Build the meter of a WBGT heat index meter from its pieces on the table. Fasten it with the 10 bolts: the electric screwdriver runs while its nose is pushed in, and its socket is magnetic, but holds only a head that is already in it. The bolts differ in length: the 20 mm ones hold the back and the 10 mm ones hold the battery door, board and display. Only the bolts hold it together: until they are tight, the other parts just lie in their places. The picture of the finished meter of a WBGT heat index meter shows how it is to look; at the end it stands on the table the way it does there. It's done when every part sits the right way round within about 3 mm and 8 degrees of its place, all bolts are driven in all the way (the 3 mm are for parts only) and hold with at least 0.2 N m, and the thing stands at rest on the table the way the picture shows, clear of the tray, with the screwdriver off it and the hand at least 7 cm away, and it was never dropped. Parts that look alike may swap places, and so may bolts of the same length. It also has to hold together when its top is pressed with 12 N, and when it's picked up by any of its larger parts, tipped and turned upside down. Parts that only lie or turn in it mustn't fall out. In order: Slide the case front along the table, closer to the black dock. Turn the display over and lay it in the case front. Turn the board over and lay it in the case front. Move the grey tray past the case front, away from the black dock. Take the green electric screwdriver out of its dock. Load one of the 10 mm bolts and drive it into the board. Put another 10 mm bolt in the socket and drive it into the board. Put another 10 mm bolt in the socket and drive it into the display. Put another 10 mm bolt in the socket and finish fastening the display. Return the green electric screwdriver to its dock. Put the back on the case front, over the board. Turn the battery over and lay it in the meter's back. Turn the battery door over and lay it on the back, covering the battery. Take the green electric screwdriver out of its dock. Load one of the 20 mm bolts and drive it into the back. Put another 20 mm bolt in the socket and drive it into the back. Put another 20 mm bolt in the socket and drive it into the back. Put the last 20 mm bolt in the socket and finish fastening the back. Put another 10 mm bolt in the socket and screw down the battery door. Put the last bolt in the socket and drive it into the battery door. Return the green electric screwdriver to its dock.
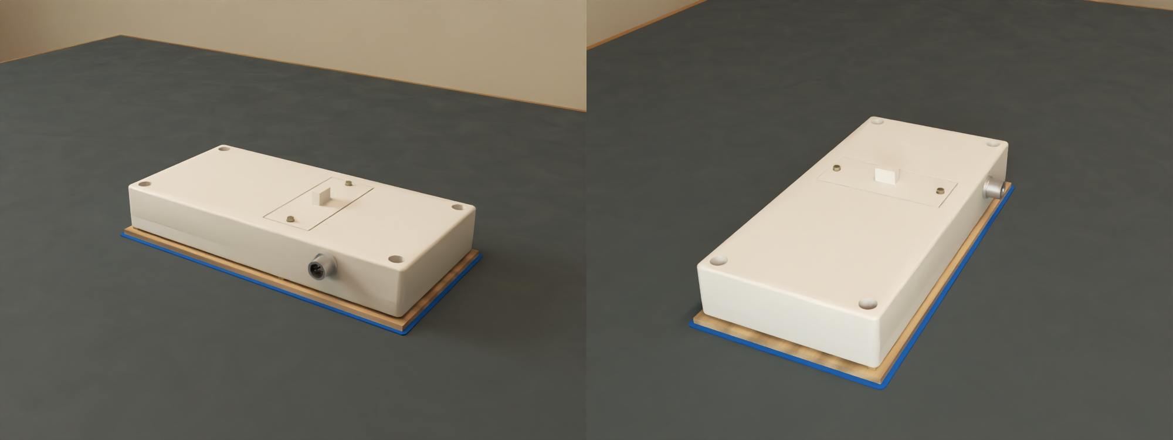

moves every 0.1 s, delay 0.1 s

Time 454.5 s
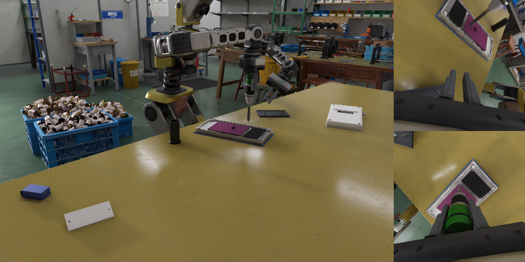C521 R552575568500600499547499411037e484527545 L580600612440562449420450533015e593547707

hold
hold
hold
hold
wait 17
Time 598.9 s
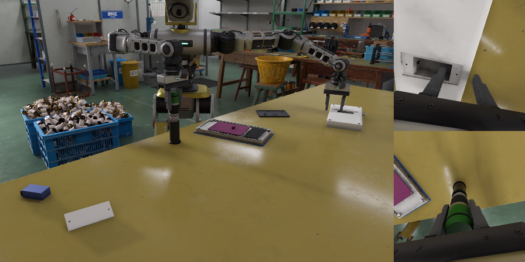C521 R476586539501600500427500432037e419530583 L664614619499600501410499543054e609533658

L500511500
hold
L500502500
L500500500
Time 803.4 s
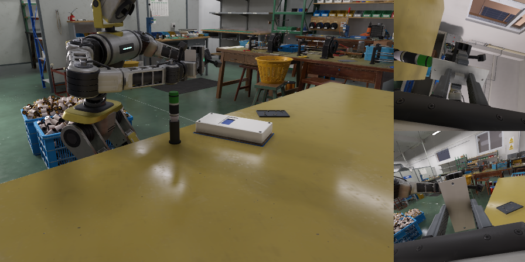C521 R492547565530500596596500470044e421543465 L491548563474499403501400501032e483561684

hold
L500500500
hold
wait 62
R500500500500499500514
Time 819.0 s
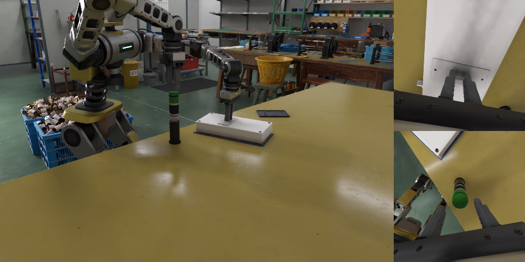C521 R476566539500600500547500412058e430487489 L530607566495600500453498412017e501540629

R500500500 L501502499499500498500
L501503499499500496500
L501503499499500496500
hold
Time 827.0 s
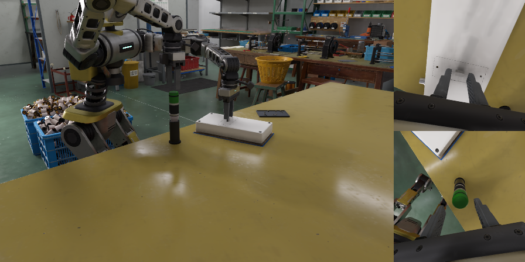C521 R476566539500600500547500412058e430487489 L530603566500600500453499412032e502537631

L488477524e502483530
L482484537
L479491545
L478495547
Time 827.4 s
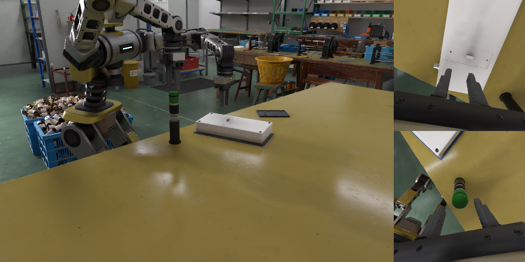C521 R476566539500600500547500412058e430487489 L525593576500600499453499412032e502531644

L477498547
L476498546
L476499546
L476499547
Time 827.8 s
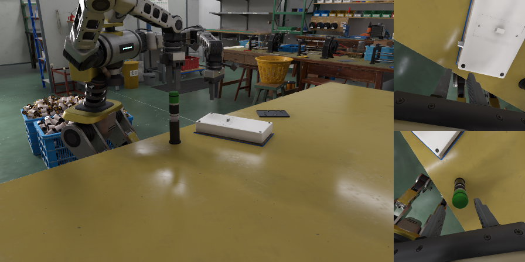C521 R476566539500600500547500412058e430487489 L515591596500600499453499412032e498529666

L478499544
L481498539
L486498529
L491499518
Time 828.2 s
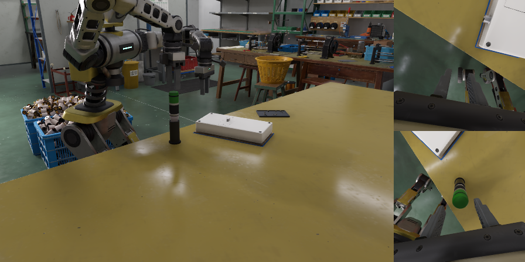C521 R476566540500600500547500412058e430487489 L506590615500600499453499412032e489530684

L495500508
hold
hold
hold
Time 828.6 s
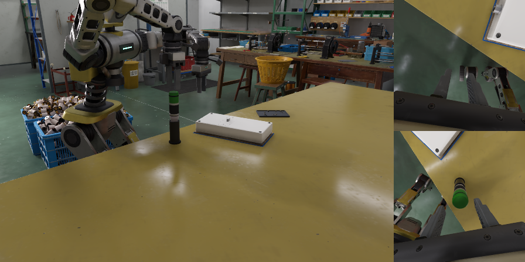C521 R476566539500600500547500412058e430487489 L503590619500600499453499412032e485530689

hold
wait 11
R500502500
R500507499501500500500
R501512498e503502499
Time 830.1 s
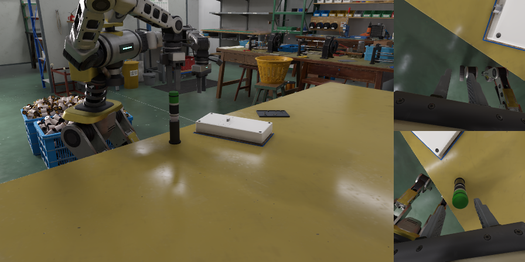C521 R476566540500600500547500412058e430487489 L503590619499600500453499412032e485530689

R501515499
R500516500
R499516500
R500515500
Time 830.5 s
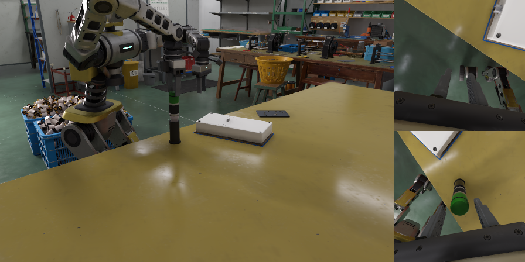C521 R476573539500600501547501412058e432489489 L503590619499600500453499412032e485530689

R500515500e507510495
R500516500
R500516500e507511495
R500515500
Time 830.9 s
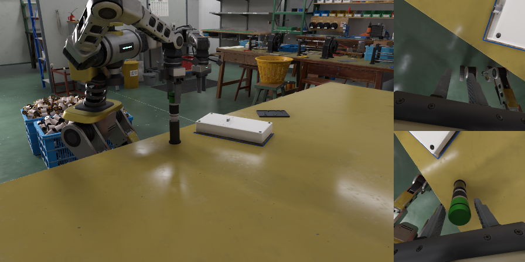C521 R476580539500600501547501412058e435492488 L503590619499600500453499412032e485530689

R500514500
R499511500
R500506500
hold
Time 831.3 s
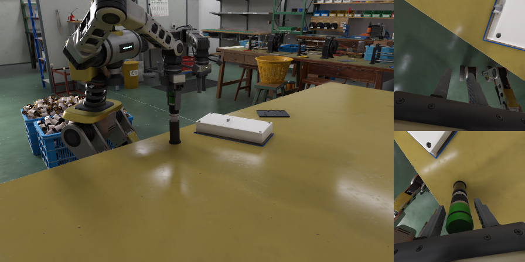C521 R476585539500600501547501412058e438496488 L503590619499600500453499412032e485530689

R500500500
R500500500500499499460
R500500500500499499460
R500500500500500500460
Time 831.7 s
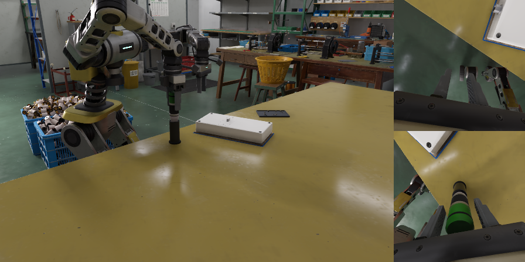C521 R476585539500600501548501412043e438496488 L503590619499600500453499412032e485530689

R500500500500500501490
R500500500500500500490
R499500500500500500490
hold
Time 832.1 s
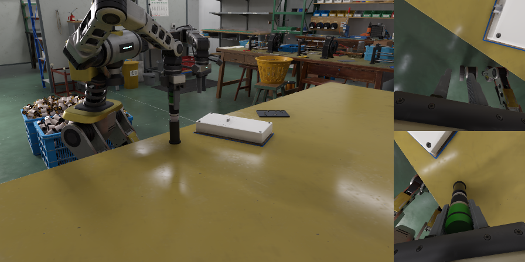C521 R476585539500600501548500412037e438496488 L503590619499600500453499412032e485530689

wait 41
R500498500
R500492500
R500484501
R501477501
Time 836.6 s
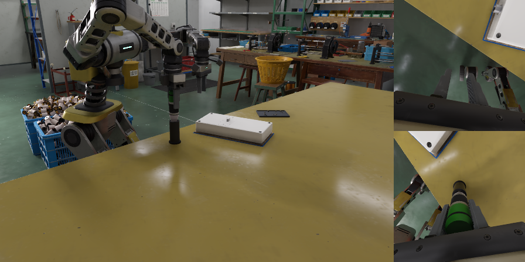C521 R476583539500600501548501412037e438495487 L503590619499600500453499412032e485530689

R501472500
R500464500
R500456500e483485500
R500452499
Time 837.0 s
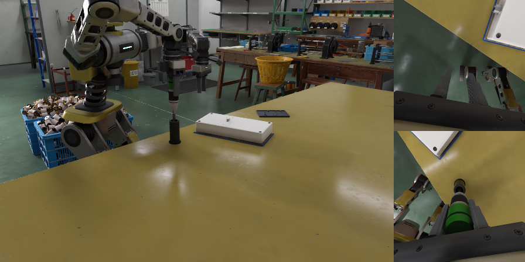C521 R476570539500600501548501412037e433492487 L503590619499600500453499412032e485530689

R500453495
R498457486
R495463476e475497489
R492476464
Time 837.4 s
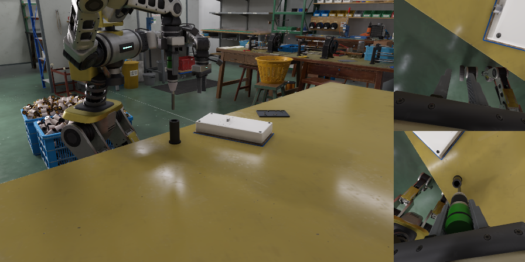C521 R476550535500600501548501412037e425487485 L503590619499600500453499412032e485530689

R491486457
R492492458
R493493464e479510486
R495495475 L500500501
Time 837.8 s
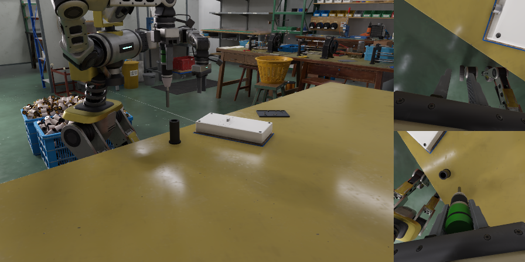C521 R472545517500600501548501412037e413491477 L503590619499600500453499412032e485530689

R497495485
R499497493
hold
hold
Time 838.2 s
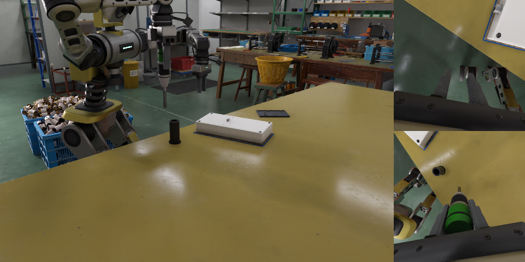C521 R471543511500600500548500412037e409493474 L503590619499600500453499412032e485530689

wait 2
B500500501
R501499502 L500500502 B500500506
R504499504500499500500 L499500505500499500500 B500500515
R508499508500497500500 L497500510500497500500 B500500525
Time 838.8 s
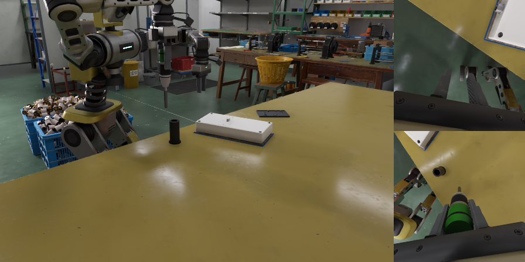C521 R472543513500600500549500413037e410493474 L503590621499600500454499411032e484530690

R510499510500496500500 L496500514500496500500 B500500534
R510498511500496500500 L495500515500496500500 B500500542
R509498511500496500500 L494500514500496500500 B500500550
R509499511500496500500 L494500513500496500500 B500500557
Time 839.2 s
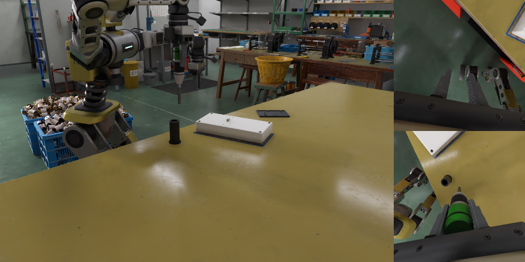C521 R484543526500600501563501422037e426492479 L496590638499600500470499405032e470531701

R508499511500497499500 L494500512500497500500 B500500564
R506499511500497499500 L494500510500497500500 B500500569
R505499509500497500500 L494500508500497500500 B500500574
R504499508500498500500 L495500507500498500500 B500500577
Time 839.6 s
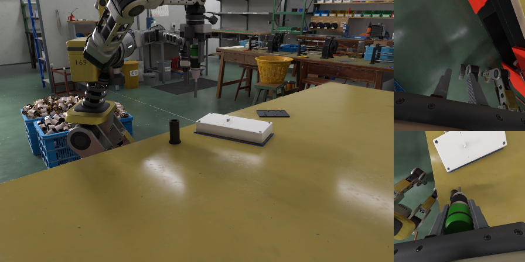C521 R498543549500600500580500441037e451490490 L482590660500600499494499400032e442531716

R502499507500498500500 L495500506500498500500 B500500580
R501499505 L496500504 B500500581
R500499503 L497500502500499500500 B500500580
L499500500 B500500579
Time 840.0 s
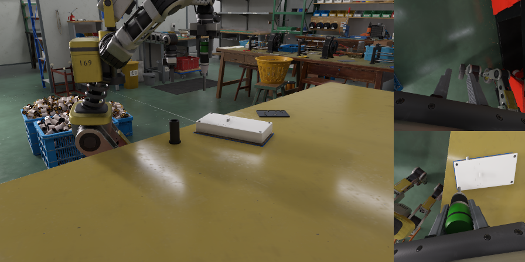C521 R506543577500600500593500464037e475490508 L460590680500600499521499402032e407532723

R500498499 B500500577
R500498498 L502500499 B500500574
R500499496501501500500 L504500498500501500500 B500500570
R500499493 L506500497500502500500 B500500564
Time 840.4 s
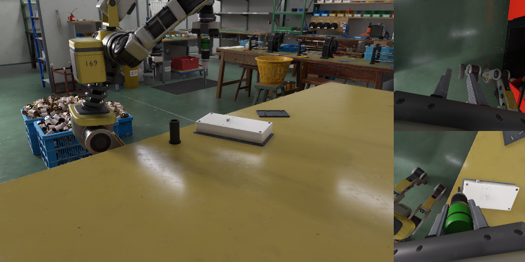C521 R507543602500600500599501486037e493490528 L439590691500600499543499410032e376532721

R501499491500502500500e497499493 L507500497500503500500 B500500558
R501499490500503500500 L509500497500503500500 B500500551
R501499489500503500500 L510500497500503500500 B500500543
R502499488500503500500 L512499496500503500500 B500500534
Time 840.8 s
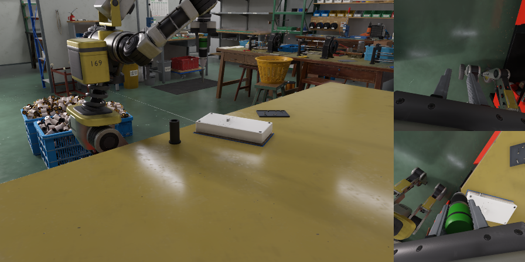C521 R504543616499600501600501500037e502490542 L425590696500600499555499416032e357531716

R503499486500504500500 L513499496500503500500e516495503 B500500525
R503499485500504500500 L514500497500504500500 B500500516
R503498485500504500500 L514500496500504500500 B500500507
R503499486500504500500 L514500496500504500500
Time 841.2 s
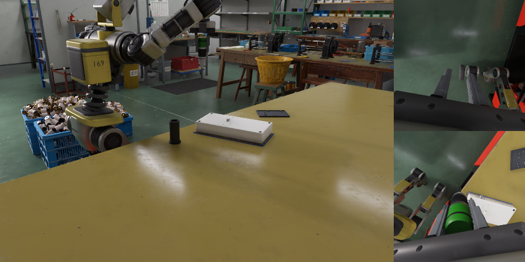C521 R504543617499600501600501501037e506492545 L424590696500600499556499417032e354530713

R503499488500503500500 L512500497500503500500
R502499493499502500500 L507500498500502500500
R500499497 L503500499
hold
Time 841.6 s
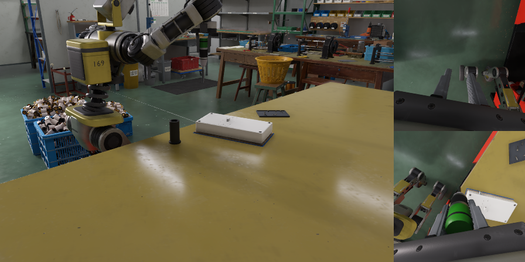C521 R505543613499600500600501497037e506494540 L428590695500600499552499415032e359530715

hold
hold
L500500500
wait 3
B505500500
B515500500
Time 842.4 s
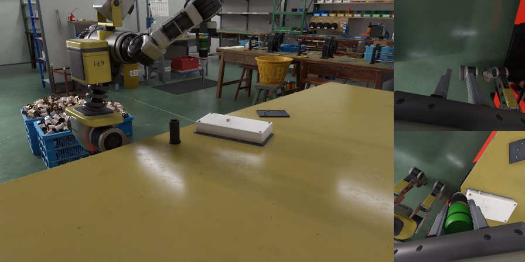C521 R505543613499600500600501497037e506494541 L428590695500600499552499415032e359530715

B526500499
R502500501 B536500499
B545500499
B553500499
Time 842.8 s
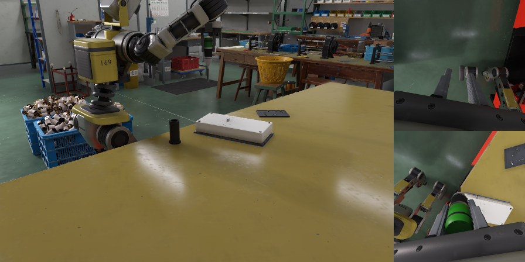C521 R512543619500600500600500497037e514494547 L436590702500600499552499415032e367530722

B559500498
R500499500 L501500500 B563500498
L501500500 B566500499
B567500499
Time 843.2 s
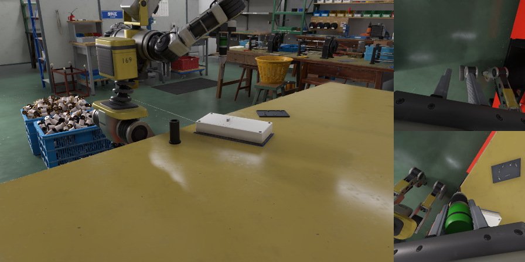C521 R531543636499600500600501496037e532494563 L455590718500600499552499414032e386530739

B566500498
B563500498
R500499499 B559500499
B554500499
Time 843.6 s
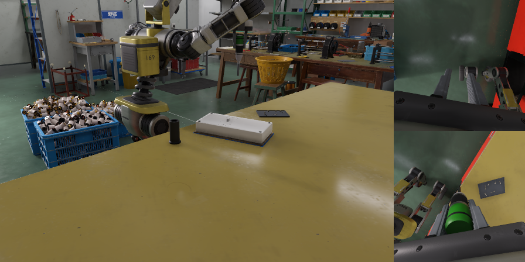C521 R553543655499600500600501496037e553494582 L477590738500600499551499414032e408530758

B547500499
B538500499
B528500499
B518500499
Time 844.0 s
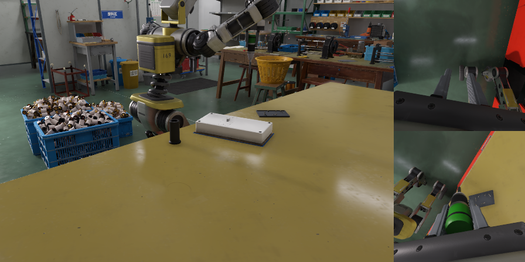C521 R569544669499600500600501495037e569494596 L493590752500600499551499414032e424530773

R499498500 B508500500
B501500497
R499498497500501500500 L502499498500501500500 B499500490
R500499492500502500500 L506500497500502500500 B500500481
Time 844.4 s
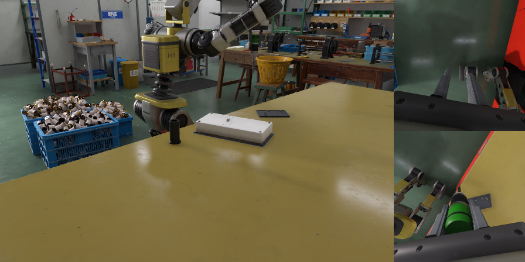C521 R572544671499600500600501495037e572494599 L497590755500600499551499414032e429530776

R502499488500503500500 L511500496500503500500 B500500474
R502499487500504500500 L512500496500503500500 B500500467
R501499487500503500500 L511500495500503500500 B501500459
R501499488500503500500 L511500495500503500500 B501500452
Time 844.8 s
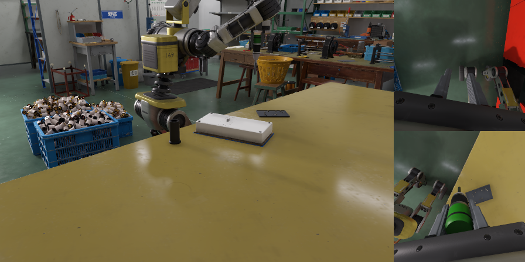C521 R573543659499600500599501483037e567496587 L508590751500600499541499409032e442529778

R500499488500503500500 L511500495500504500500 B500500446
R498499488500503500500 L509500494 B500500440
R498498489500503500500 L508500494500503499500 B500500435
R499499491500503500500 L508500494500503499500 B500500431
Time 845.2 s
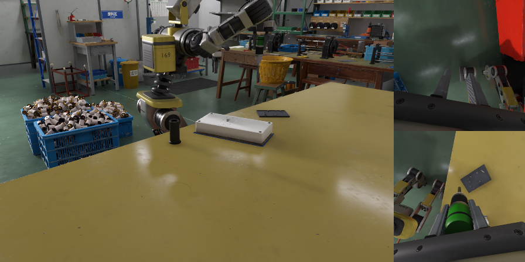C521 R572544636500600501593501463037e553499567 L528590740499600499521499402032e469529780

R498499492 L506500495500502500500 B500500427
R497498493499502500500 L505499495500502500500 B500500423
R497498494 L505499495 B500500420
R498499495500501500500 L503500496500501500500 B500500419
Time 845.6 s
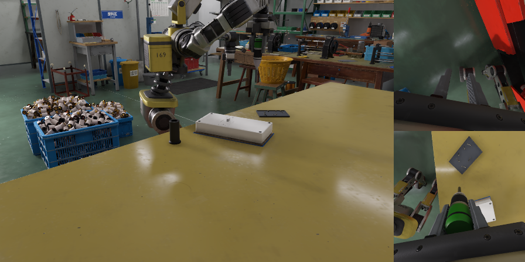C521 R565543610500600500581501441037e531501547 L548590721499600499495499400032e500529774

R498499497500501500500 L502500497500501500500 B500500418
R498499498500501500500 L501500498 B500500418
L500500499500501499500 B500500418
B500500419
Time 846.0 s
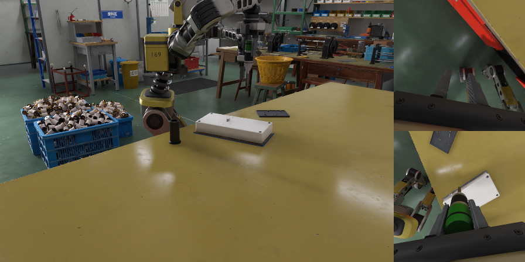C521 R550544585500600500562501422037e501502534 L563590697499600499469499405032e531529761

R501498501 L500500501500500500500 B500500421
R502498502 L500500503500499500500 B500500424
R503499503500499500500 L499500504 B500500428
R504499504500498500500 L499500506500498500500 B500500432
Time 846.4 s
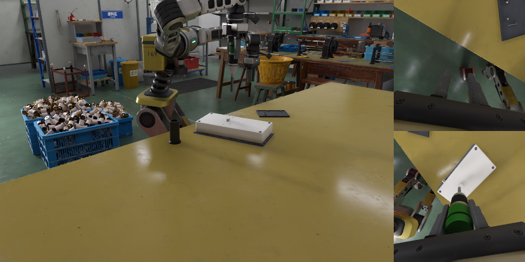C521 R532543567500600501541501409037e472502529 L571590673499600499447499415032e555529742

R505499504 L499500507 B500500437
R506499504500498500500 L499500507500498500500 B500500442
R507499505500498500500 L499500508500498500500 B500500448
R509498505500497500500 L500499510500497500500 B500500454
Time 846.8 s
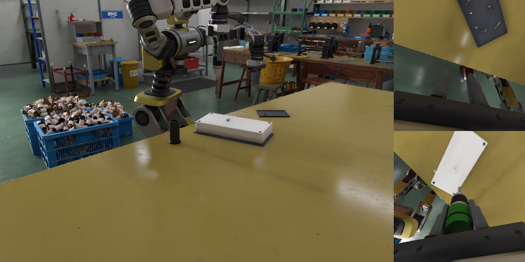C521 R516544557500600501525501403037e450501530 L573590654499600500433499426032e569529726

R510498505500497500500 L500500511500497500500 B500500462
R510499505500497500500 L501500511500497500500 B500500469
R511499505500497500500e510491504 L501500512500497500500 B500500476
R511499505500497500500 L501500513500497500500 B500500484
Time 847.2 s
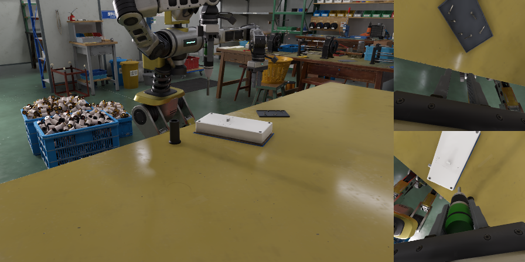C521 R509543554500600501518501402037e440498534 L573590646499600500428499431032e576530717

R512498506499497500500 L500500513500497500500 B500500492
R512499506500496500500 L501500513500496500500
R510499505500497500500 L501500511500497500500
R507499503500498499500 L500500508500498500500
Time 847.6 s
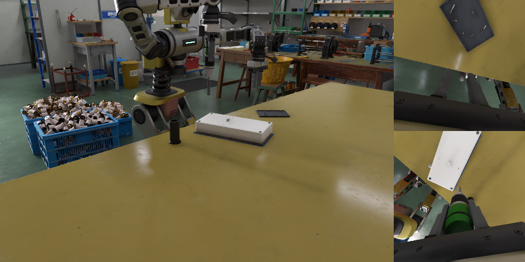C521 R511543555500600501520501402037e441495536 L573590648499600500429499430032e576530720

L500500505
R501499500
L500500500
hold
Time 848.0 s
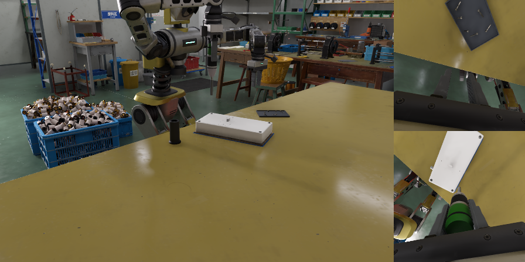C521 R513544556500600501522501402037e443494536 L573590651499600500430499428032e575530722

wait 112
R500501500
R500506501
R500512501
R500517500
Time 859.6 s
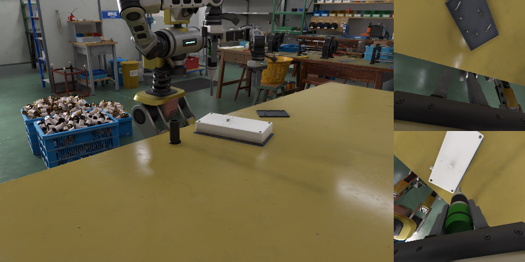C521 R513545556500600501522501402037e443495536 L573590650499600500430499428032e575530722

R500518500
R500513500
R500507500
R500503500
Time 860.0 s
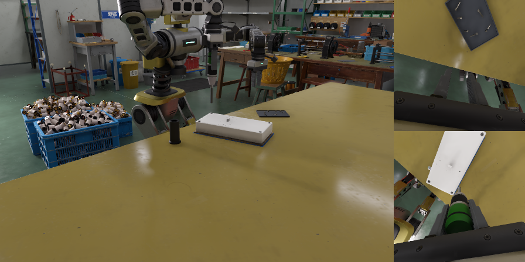C521 R513552556500600501522501402037e443497534 L573590650499600500430499428032e575530722

hold
hold
hold
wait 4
L502501497500498500503
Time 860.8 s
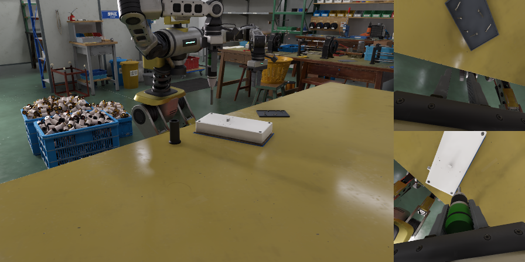C521 R513553556500600501522501402037e443498534 L573590650499600500430499428032e575530722

L507504490500492499500
L513508481500484499493
L518512471499476499500
L522515464499471499491
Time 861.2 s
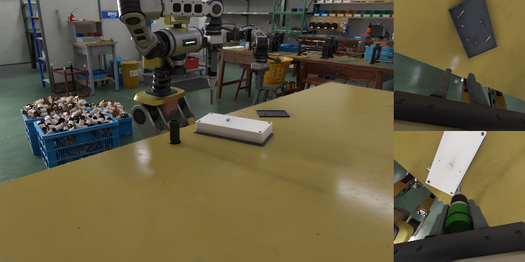C521 R513553556500600501522501402037e443498534 L577593644500600500444500417028e577531718

L523516463499469499500
L521517465499469499497
L519518469499469499500
L516522474499469500492
